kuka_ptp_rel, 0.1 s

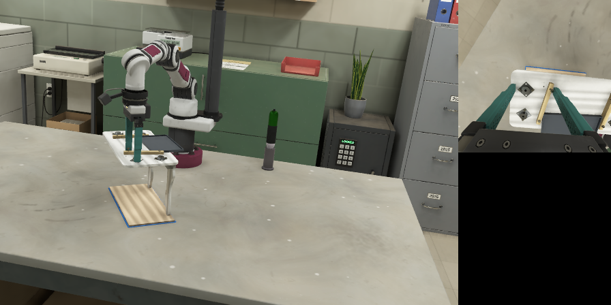R joints -1 54 39 -33 105 -158, 542 10 209, -1 -1 -100, -81 -58 1, 80. Camera 1778 473 669, -94 -15 -32, -19 98 9

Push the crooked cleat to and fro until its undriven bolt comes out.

PTP_REL {A1 0.00, A2 -0.10, A3 0.34, A4 0.15, A5 -0.32, A6 0.15}
